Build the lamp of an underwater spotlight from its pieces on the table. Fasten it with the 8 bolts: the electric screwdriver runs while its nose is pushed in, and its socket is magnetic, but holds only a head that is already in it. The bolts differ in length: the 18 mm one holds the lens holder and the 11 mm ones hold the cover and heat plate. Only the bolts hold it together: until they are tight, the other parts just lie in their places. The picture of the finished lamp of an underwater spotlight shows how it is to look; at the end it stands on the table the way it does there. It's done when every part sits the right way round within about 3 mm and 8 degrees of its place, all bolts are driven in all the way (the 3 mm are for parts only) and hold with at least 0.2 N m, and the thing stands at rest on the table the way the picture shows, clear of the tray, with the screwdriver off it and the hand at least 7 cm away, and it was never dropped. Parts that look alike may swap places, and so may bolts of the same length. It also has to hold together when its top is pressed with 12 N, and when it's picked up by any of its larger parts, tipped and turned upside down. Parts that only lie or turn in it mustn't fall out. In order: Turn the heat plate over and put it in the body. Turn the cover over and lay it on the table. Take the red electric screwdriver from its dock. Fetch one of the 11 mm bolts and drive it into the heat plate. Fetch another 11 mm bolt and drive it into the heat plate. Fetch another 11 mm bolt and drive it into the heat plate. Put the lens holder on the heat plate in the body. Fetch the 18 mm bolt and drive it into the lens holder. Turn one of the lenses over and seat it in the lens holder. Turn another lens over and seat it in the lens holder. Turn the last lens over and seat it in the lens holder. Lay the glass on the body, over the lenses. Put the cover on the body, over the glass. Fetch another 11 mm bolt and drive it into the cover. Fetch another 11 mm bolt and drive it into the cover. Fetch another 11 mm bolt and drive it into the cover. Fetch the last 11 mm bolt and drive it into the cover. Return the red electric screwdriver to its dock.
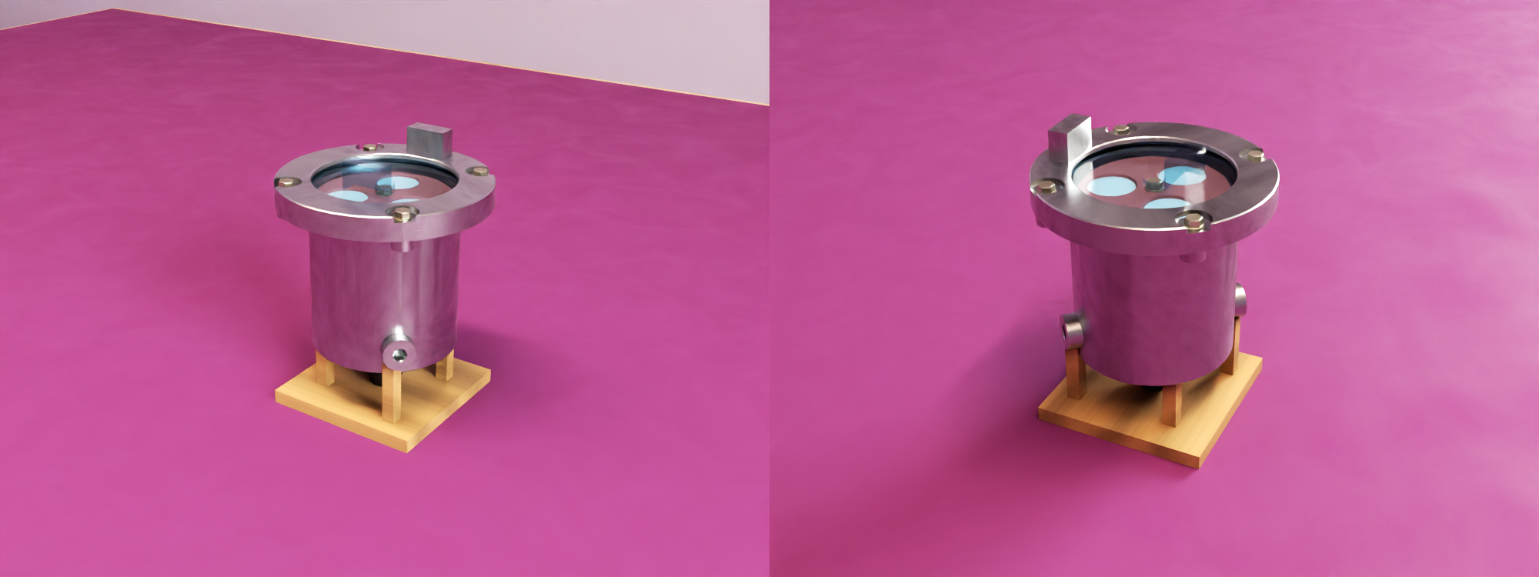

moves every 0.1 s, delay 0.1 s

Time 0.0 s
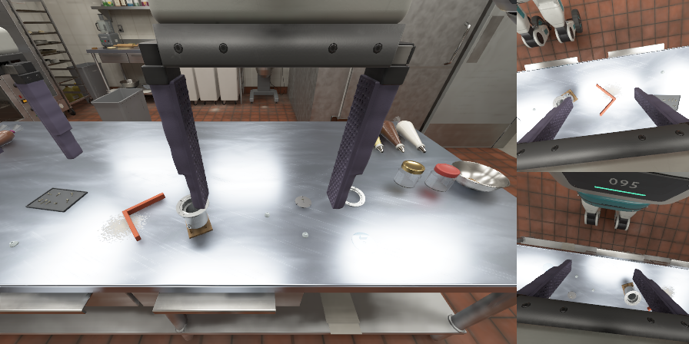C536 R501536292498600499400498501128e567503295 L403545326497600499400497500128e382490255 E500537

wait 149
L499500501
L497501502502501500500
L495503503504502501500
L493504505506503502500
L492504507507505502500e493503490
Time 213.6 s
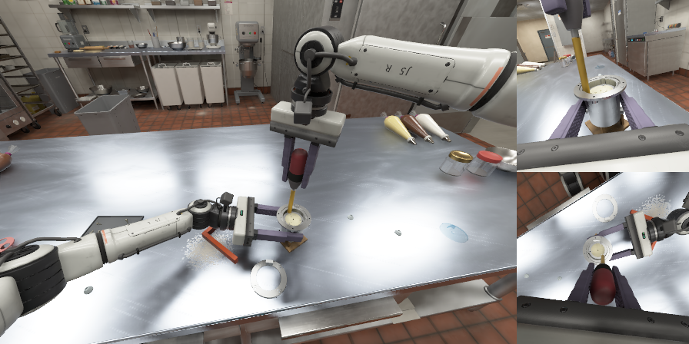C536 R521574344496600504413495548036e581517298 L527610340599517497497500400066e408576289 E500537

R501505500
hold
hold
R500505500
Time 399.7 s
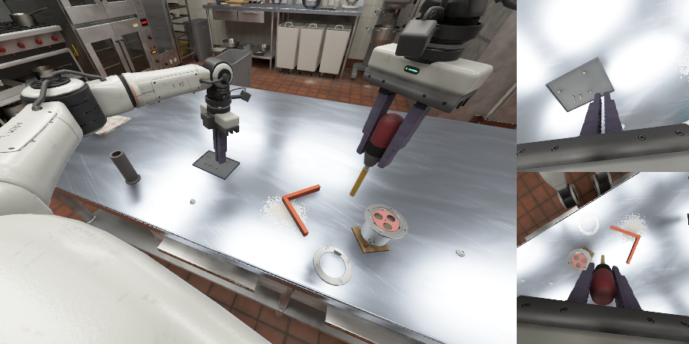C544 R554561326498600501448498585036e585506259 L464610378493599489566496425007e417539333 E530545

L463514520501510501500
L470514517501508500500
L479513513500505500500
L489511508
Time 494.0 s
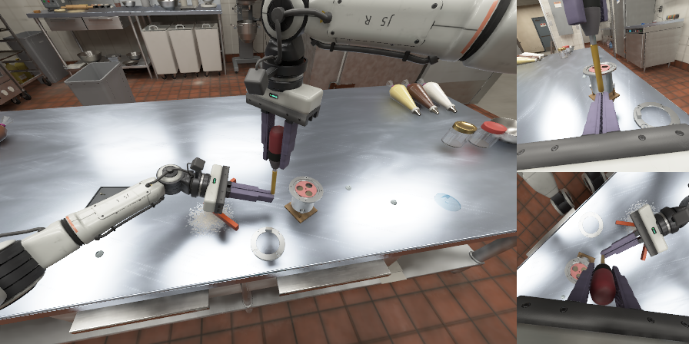C544 R509575338497600501424497565036e573510300 L508608339597525496497498400002e398580280 E500545

R499501500499522500500
R499501500500538499500e496492499
R499501500500544500500
R499500500500545500500
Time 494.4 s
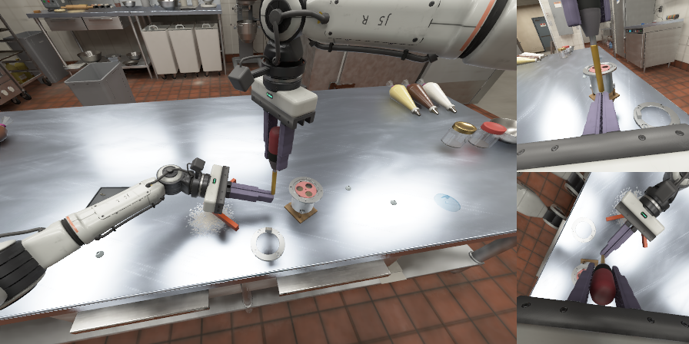C544 R509576338499600501455498589036e572509300 L508608339597525496497498400002e398580280 E500545

R500500500499545501500
R500499500500545501500e498492496
R500499500500545500500
R500499500500541500500
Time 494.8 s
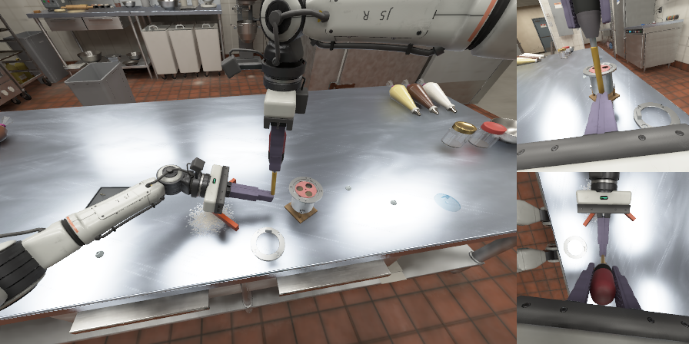C544 R508575337499600502523498597036e571505299 L508608339597525496497498400000e398580280 E500545

R500499500501524500500
R500499500500508500500
R500499500500501500500
hold
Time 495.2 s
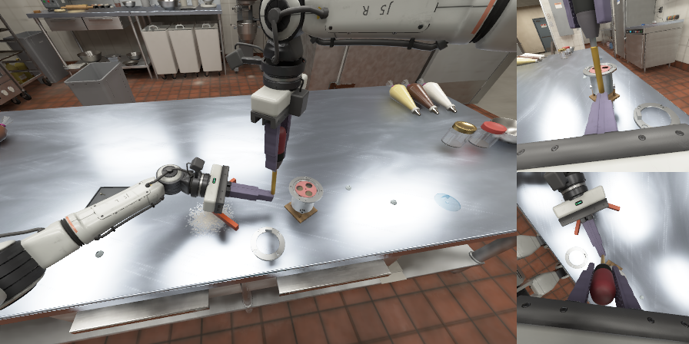C544 R508575337500600502551499586036e571504298 L508608339597525497497498400000e398580280 E500545

hold
hold
hold
hold
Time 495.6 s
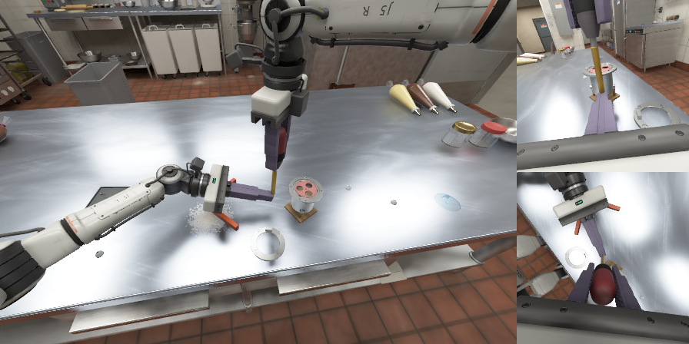C544 R508575337500600502551498586036e571504298 L508608339597525497497498400000e398580280 E500545

hold
hold
hold
hold
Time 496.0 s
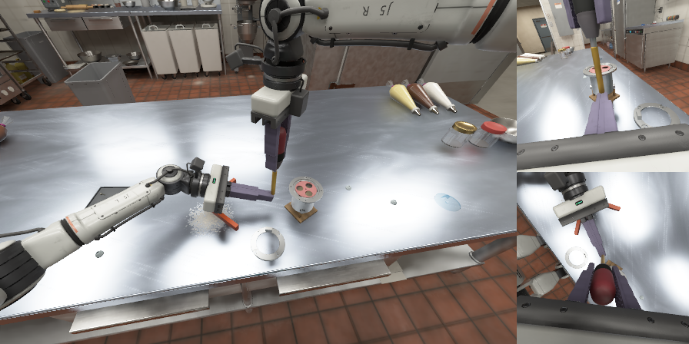C544 R508575337500600502551498586036e571504298 L508608339597525497497498400000e398580280 E500545

hold
hold
hold
hold
hold
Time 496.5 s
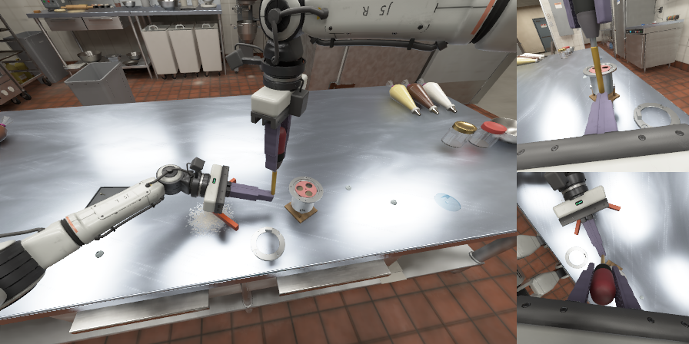C544 R508575337500600502551498586036e571504298 L508608339597525497497498400000e398580280 E500545

hold
hold
hold
hold
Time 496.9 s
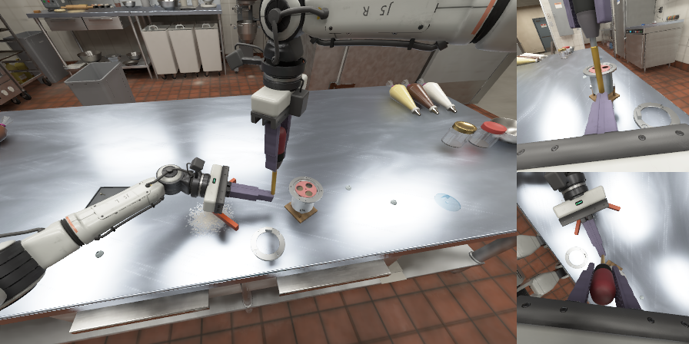C544 R508575337500600502551498586036e571504298 L508608339597525497497498400000e398580280 E500545

hold
hold
hold
hold
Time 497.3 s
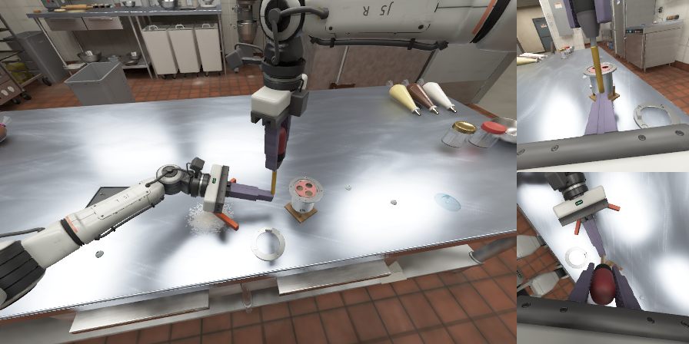C544 R508575337500600502551498586036e571504298 L508608339597525496497498400000e398580280 E500545

hold
hold
hold
hold
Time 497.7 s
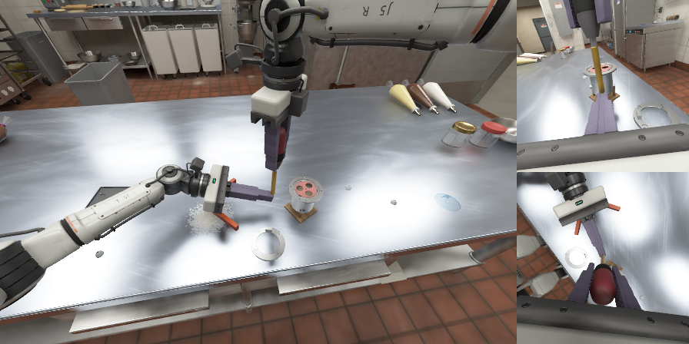C544 R508575337500600502551498586036e571504298 L508608339597525497497498400000e398580280 E500545

hold
hold
hold
hold
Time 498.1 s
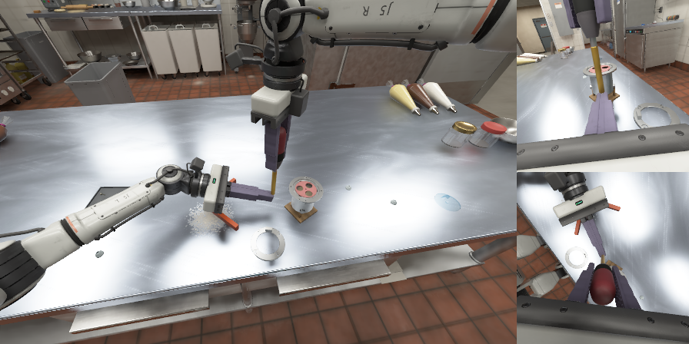C544 R508575337500600502551498586036e571504298 L508608339597525497497498400000e398580280 E500545

hold
hold
hold
hold
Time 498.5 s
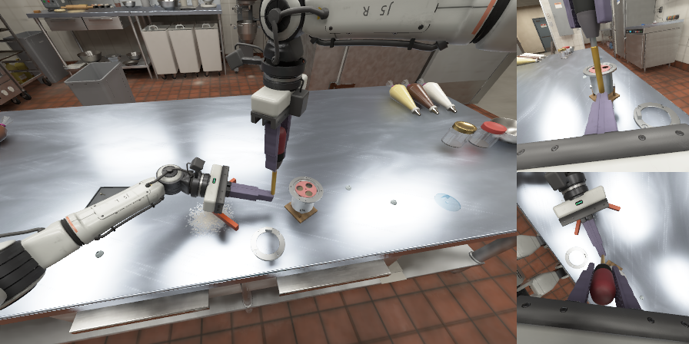C544 R508575337500600502551498586036e571504298 L508608339597525496497498400000e398580280 E500545

hold
hold
hold
hold
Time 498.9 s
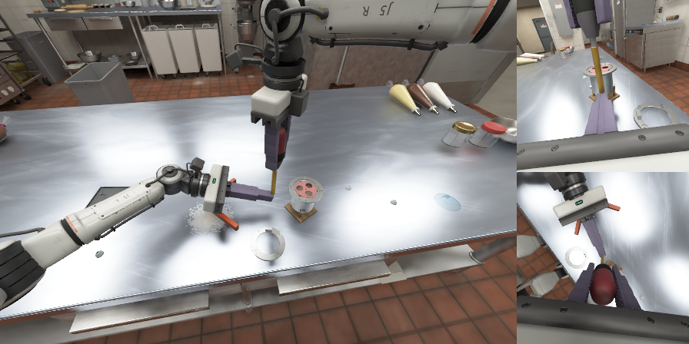C544 R508575337500600502551498586036e571504298 L508608339597525496497498400000e398580280 E500545

hold
hold
hold
hold
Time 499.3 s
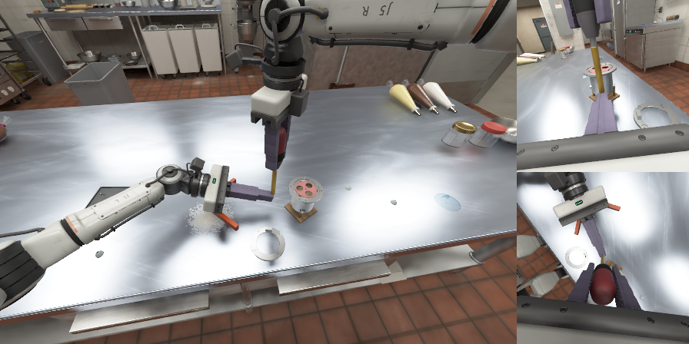C544 R508575337500600502551499586036e571504298 L508608339597525497497498400000e398580280 E500545

hold
hold
hold
hold
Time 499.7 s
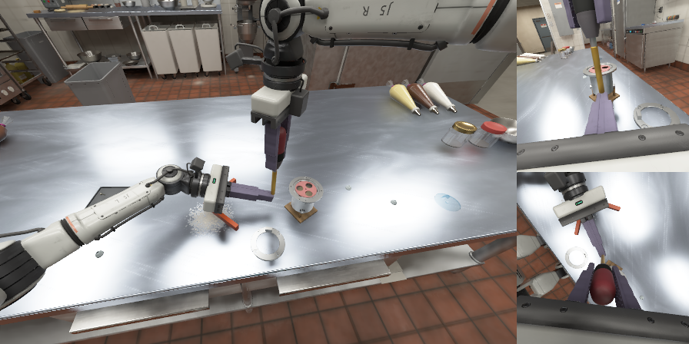C544 R508575337500600502551498586036e571504298 L508608339597525497497498400000e398580280 E500545

hold
hold
hold
hold
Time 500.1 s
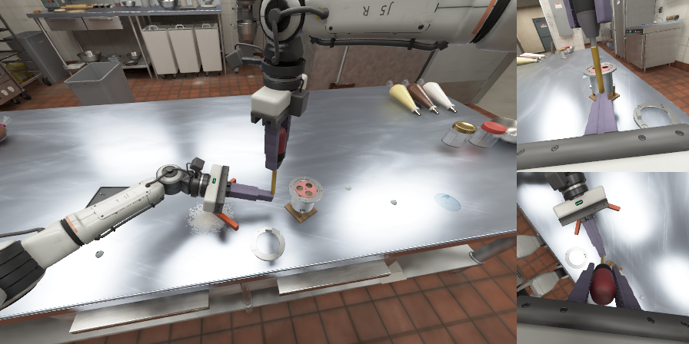C544 R508575337500600502551498586036e571504298 L508608339597525497497498400000e398580280 E500545

hold
hold
hold
hold
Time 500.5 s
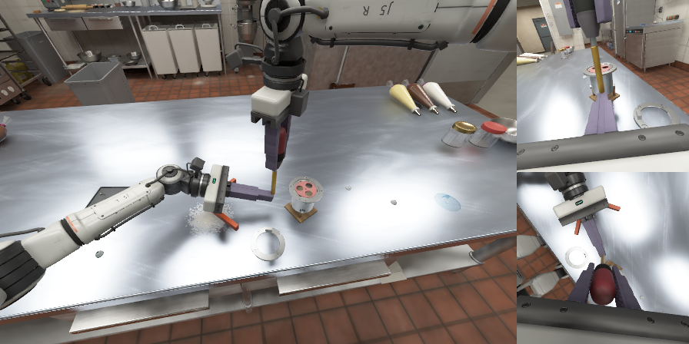C544 R508575337500600502551498586036e571504298 L508608339597525496497498400000e398580280 E500545

hold
hold
hold
hold
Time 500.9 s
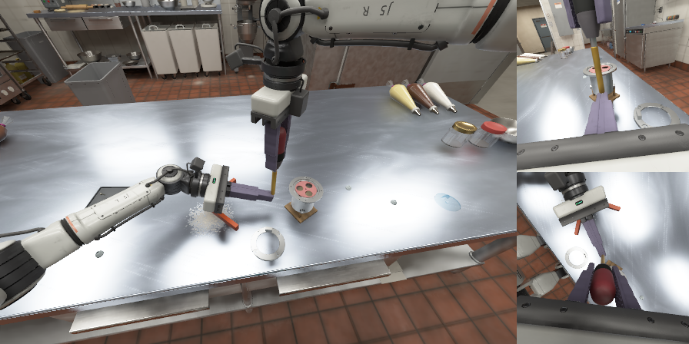C544 R508575337500600502551499586036e571504298 L508608339597525496497498400000e398580280 E500545

hold
hold
hold
hold
hold
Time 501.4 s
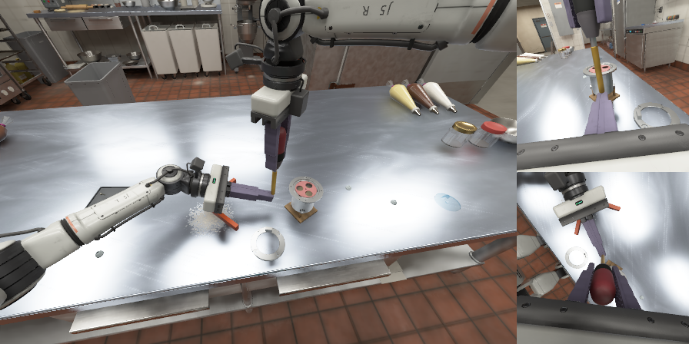C544 R508575337500600502551498586036e571504298 L508608339597525497497498400000e398580280 E500545

hold
hold
hold
hold
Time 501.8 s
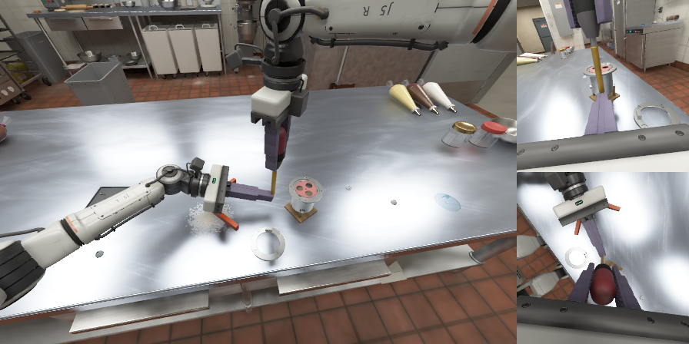C544 R508575337500600502551498586036e571504298 L508608339597525496497498400000e398580280 E500545

hold
hold
hold
hold
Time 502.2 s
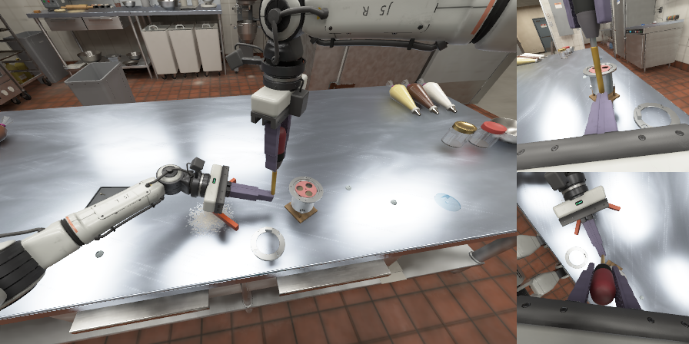C544 R508575337500600502551498586036e571504298 L508608339597525497497498400000e398580280 E500545

hold
hold
hold
hold
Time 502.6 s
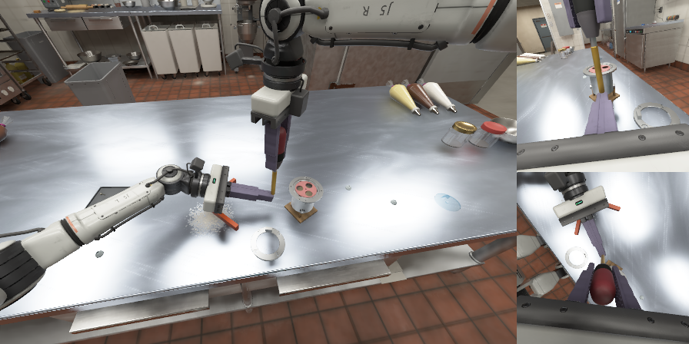C544 R508575337500600502551498586036e571504298 L508608339597525497497498400000e398580280 E500545

hold
hold
hold
R500499500501500500500
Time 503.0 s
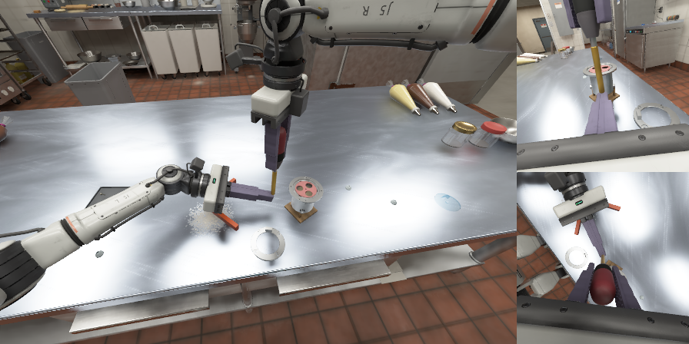C544 R508575337500600502551499586036e571504298 L508608339597525497497498400000e398580280 E500545

hold
hold
hold
hold
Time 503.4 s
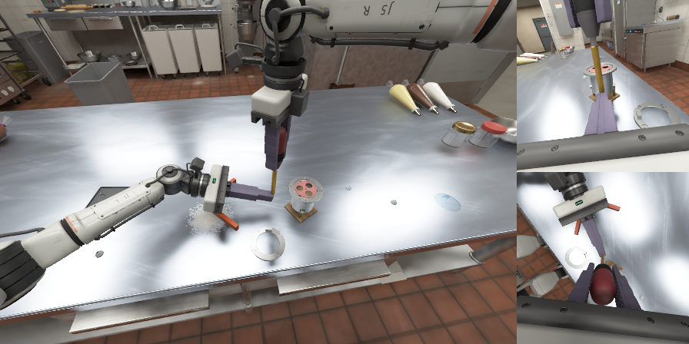C544 R508575337500600502551498586036e571504298 L508608339597525497497498400000e398580280 E500545

hold
hold
hold
hold
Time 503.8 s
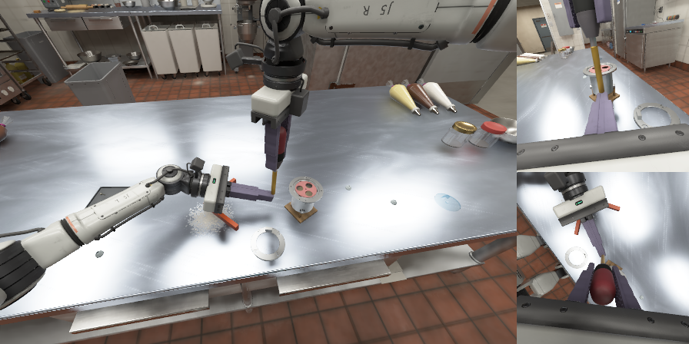C544 R508575337500600502551498586036e571504298 L508608339597525497497498400000e398580280 E500545

hold
hold
hold
hold
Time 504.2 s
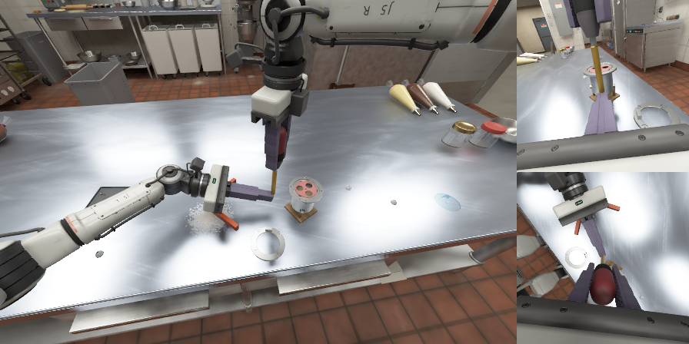C544 R508575337500600502551498586036e571504298 L508608339597525497497498400000e398580280 E500545

hold
hold
hold
hold
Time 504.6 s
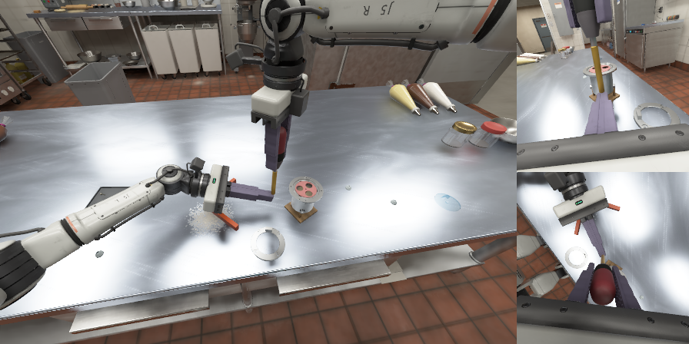C544 R508575337500600502551498586036e571504298 L508608339597525497497498400000e398580280 E500545

hold
hold
hold
hold
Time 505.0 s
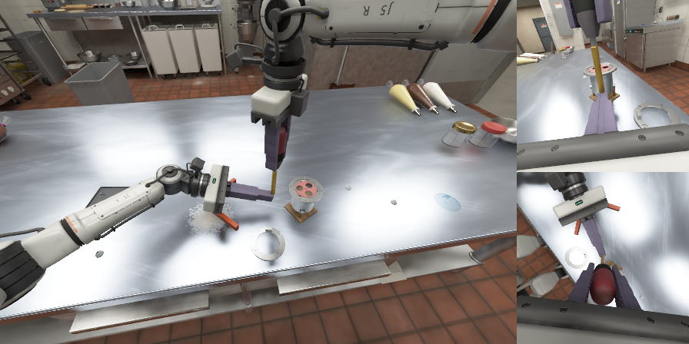C544 R508575337500600502551498586036e571504298 L508608339597525497497498400000e398580280 E500545

hold
hold
hold
hold
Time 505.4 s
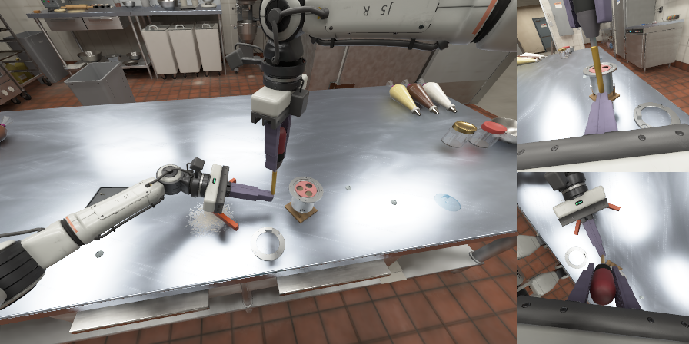C544 R508575337500600502551498586036e571504298 L508608339597525497497498400000e398580280 E500545

hold
hold
hold
hold
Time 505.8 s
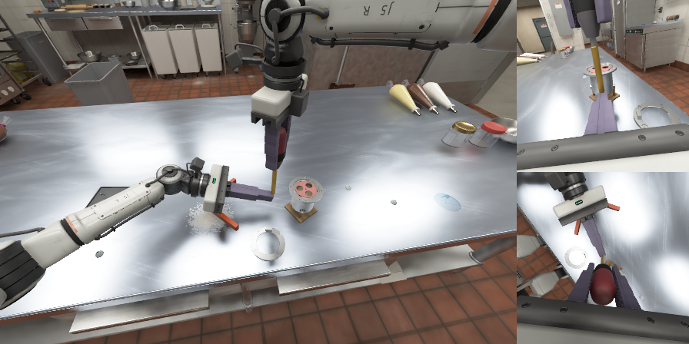C544 R508575337500600502551498586036e571504298 L508608339597525497497498400000e398580280 E500545

hold
hold
hold
hold
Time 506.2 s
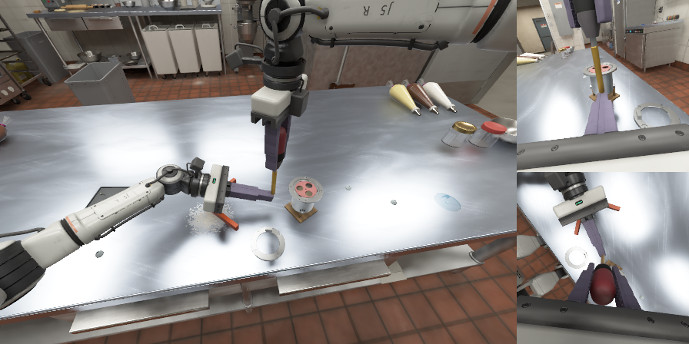C544 R508575337500600502551498586036e571504298 L508608339597525497497498400000e398580280 E500545

hold
hold
hold
hold
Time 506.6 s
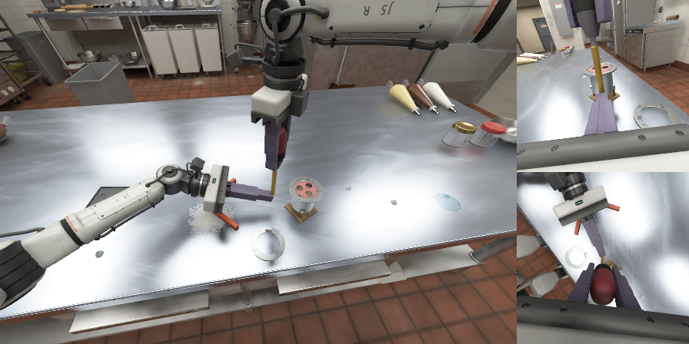C544 R508575337500600502551498586036e571504298 L508608339597525497497498400000e398580280 E500545

hold
hold
hold
hold
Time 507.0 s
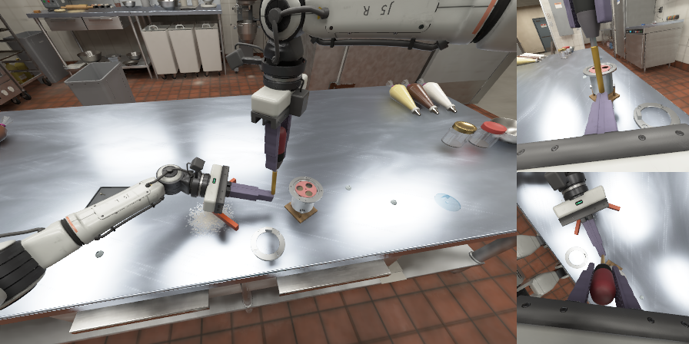C544 R508575337500600502551498586036e571504298 L508608339597525497497498400000e398580280 E500545

hold
hold
hold
hold
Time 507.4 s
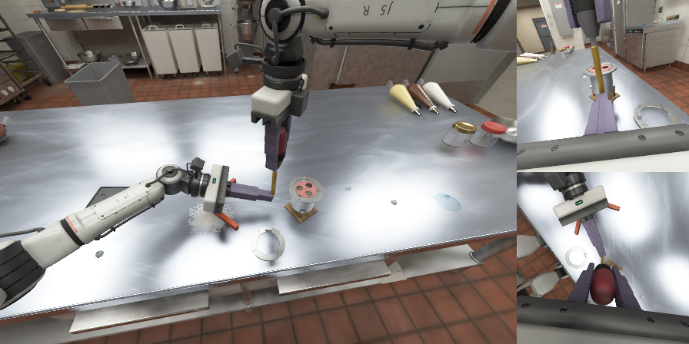C544 R508575337500600502551498586036e571504298 L508608339597525497497498400000e398580280 E500545

hold
hold
hold
hold
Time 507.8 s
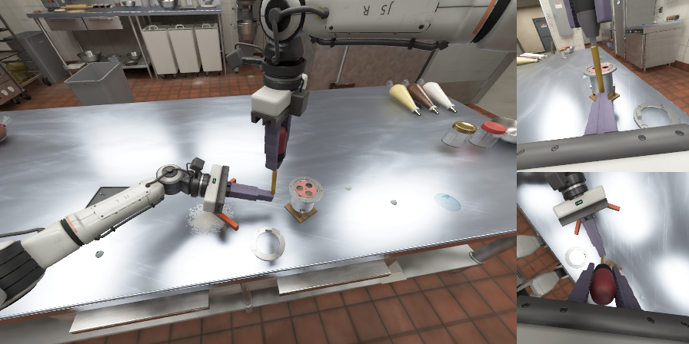C544 R508575337500600502551498586036e571504298 L508608339597525497497498400000e398580280 E500545

hold
hold
hold
hold
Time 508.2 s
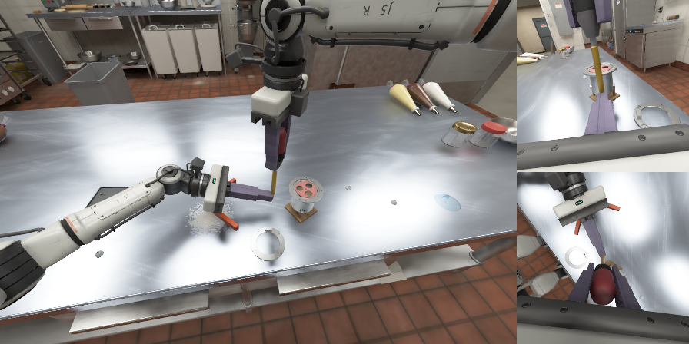C544 R508575337500600502551498586036e571504298 L508608339597525497497498400000e398580280 E500545

hold
hold
hold
hold
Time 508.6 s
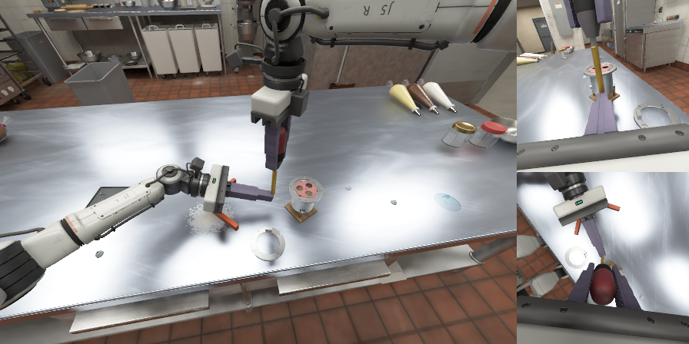C544 R508575337500600502551498586036e571504298 L508608339597525497497498400000e398580280 E500545

hold
hold
hold
hold
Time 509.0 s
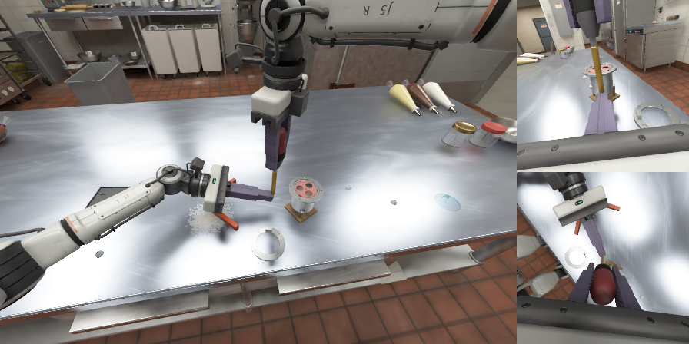C544 R508575337500600502551498586036e571504298 L508608339597525497497498400000e398580280 E500545

hold
hold
hold
hold
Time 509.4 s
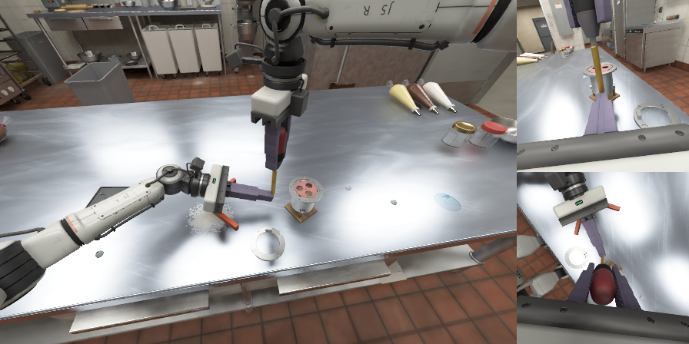C544 R508575337500600502551498586036e571504298 L508608339597525497497498400000e398580280 E500545

hold
hold
hold
hold
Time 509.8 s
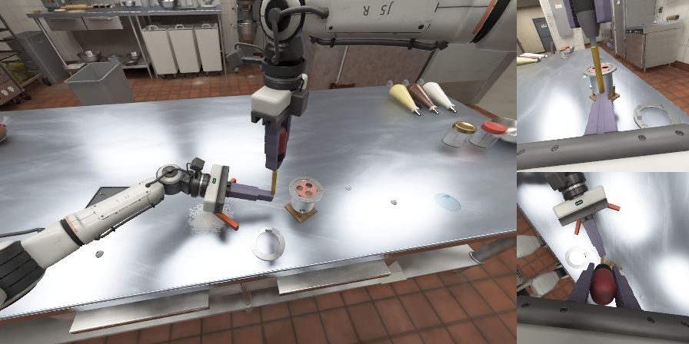C544 R508575337500600502551498586036e571504298 L508608339597525497497498400000e398580280 E500545

hold
hold
hold
hold
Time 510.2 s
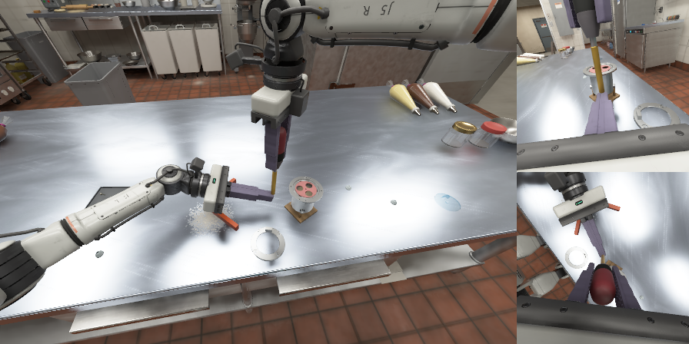C544 R508575337500600502551498586036e571504298 L508608339597525497497498400000e398580280 E500545

hold
hold
hold
hold
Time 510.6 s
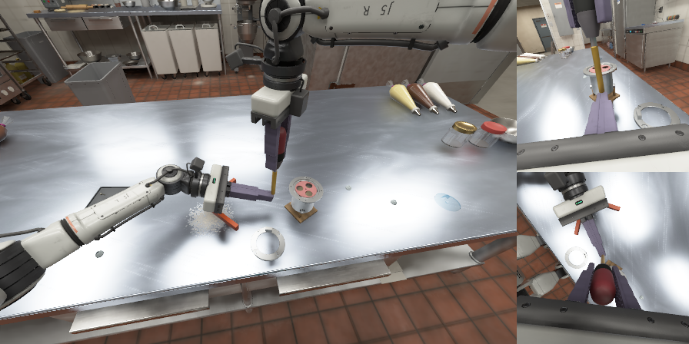C544 R508575337500600502551498586036e571504298 L508608339597525497497498400000e398580280 E500545

hold
hold
hold
hold
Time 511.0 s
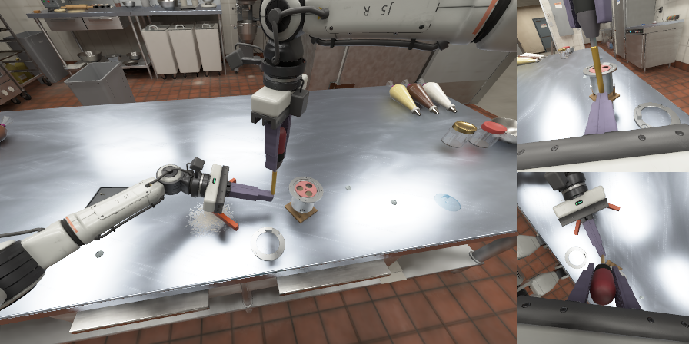C544 R508575337500600502551498586036e571504298 L508608339597525497497498400000e398580280 E500545

hold
hold
hold
hold
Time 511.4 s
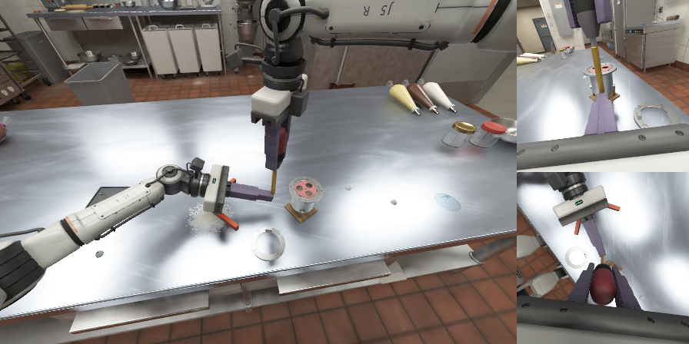C544 R508575337500600502551498586036e571504298 L508608339597525497497498400000e398580280 E500545

hold
hold
hold
hold
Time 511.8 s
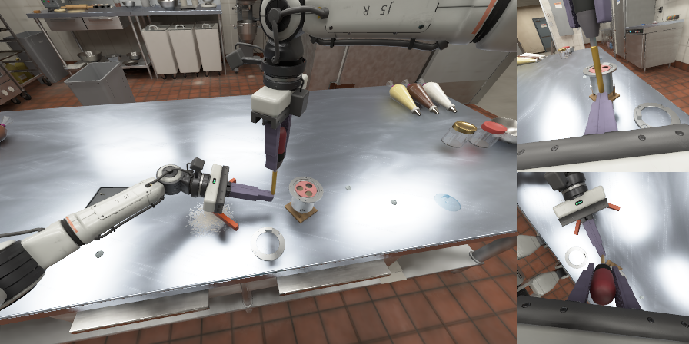C544 R508575337500600502551498586036e571504298 L508608339597525497497498400000e398580280 E500545

hold
hold
hold
hold
